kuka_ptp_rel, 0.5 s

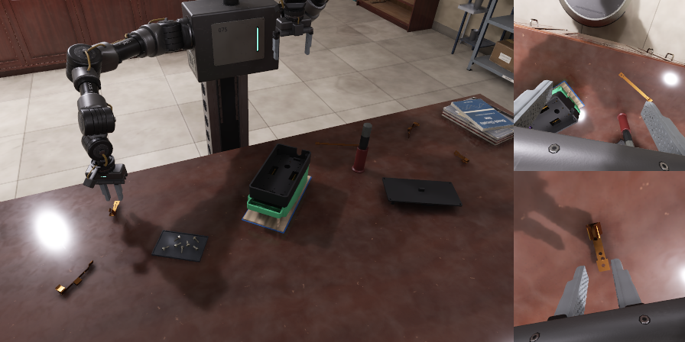R joints 102 57 -124 71 -69 14 -56, 523 -575 52, 0 0 -100, -33 -94 0, 30. L joints 137 21 -91 121 -78 45 -165, 369 116 375, 0 0 -100, 0 100 0, 110. Torso joints 656. Base. Camera 1543 -465 922, -72 27 -64, 36 93 0

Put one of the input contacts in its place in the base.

R: PTP_REL {A1 -3.24, A2 0.63, A3 0.41, A4 0.71, A5 2.92, A6 -1.35, A7 0.69}
R: GRIP(30.0)
L: PTP_REL {A1 0.00, A2 0.06, A3 0.01, A4 0.06, A5 0.01, A6 -0.01, A7 0.01}
